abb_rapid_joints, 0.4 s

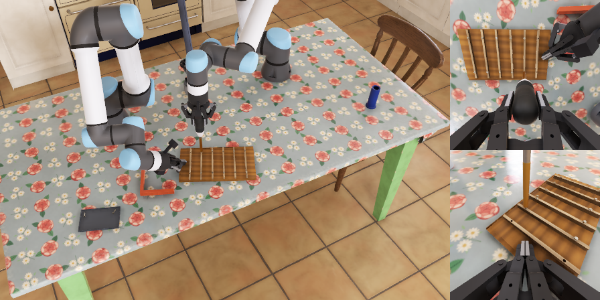R joints -18 16 132 113 50 43, 438 -238 792, -21 74 -64, 96 28 1, 0. L joints 46 22 85 110 90 23, 410 -136 961, 2 -3 -100, -40 -92 2, 36. Camera 1603 -565 2151, -62 28 -73, 42 91 -1
T_ROB_R: MoveAbsJ [-17.5,15.6,131.9,113.5,50.1,43.5], vmax, fine, tool0;
T_ROB_R: g_MoveTo 0.0;
T_ROB_L: MoveAbsJ [45.9,22.3,85.3,109.5,89.7,22.6], vmax, fine, tool0;
T_ROB_L: g_MoveTo 35.9;

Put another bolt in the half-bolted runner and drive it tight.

T_ROB_R: MoveAbsJ [-17.4,16.0,132.2,114.4,50.4,43.8], vmax, fine, tool0;
T_ROB_L: MoveAbsJ [45.8,22.5,85.2,109.5,89.7,22.5], vmax, fine, tool0;
T_ROB_L: g_MoveTo 27.0;
